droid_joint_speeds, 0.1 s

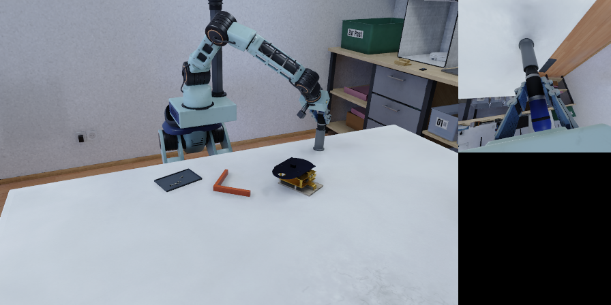R joints 1 50 46 92 14 52 -101, 387 430 141, -41 57 -71, -81 -58 0, 34. Torso joints 278. Base. Camera 1581 -430 663, -85 32 -43, 35 93 -1

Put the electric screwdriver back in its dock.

[0.00, 0.00, 0.00, 0.00, 0.00, 0.00, 0.00, 0.85, 0.000, 0.000, 0.000, 0.00]
